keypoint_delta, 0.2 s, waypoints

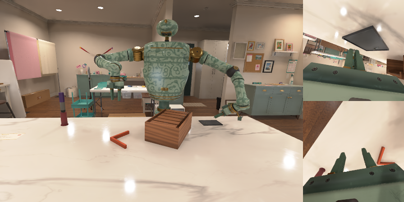R -242 230 1036, 0 100 0, 90 0 -44, 48. L 508 367 1112, -55 63 54, -71 -2 -70, 6. Base. Camera 417, 1 23 97, 100 -2 0

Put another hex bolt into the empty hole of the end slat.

R500500500 L487461486503497507495497498 B500500500
